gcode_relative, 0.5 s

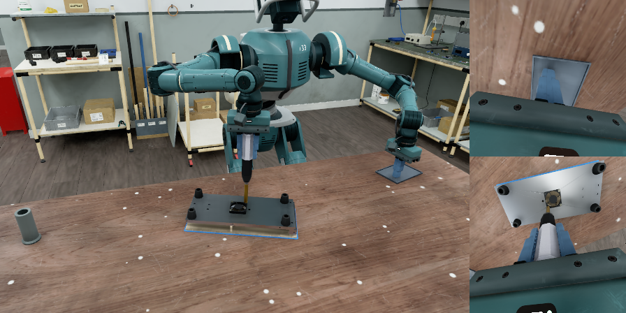R 484 -267 215, 0 -1 -100, -35 -94 1, 29. L 428 327 22, 0 0 -100, -99 -15 0, 0. Base. Camera 1293 -551 656, -85 26 -47, 29 96 1

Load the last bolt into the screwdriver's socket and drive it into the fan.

T1 G91 G1 X0.0 Y0.0 Z0.0 A0.0 B0.0 C0.0 S0.2
T2 G91 G1 X-0.7 Y1.1 Z7.6 A0.1 B-0.2 C0.0 S10.0
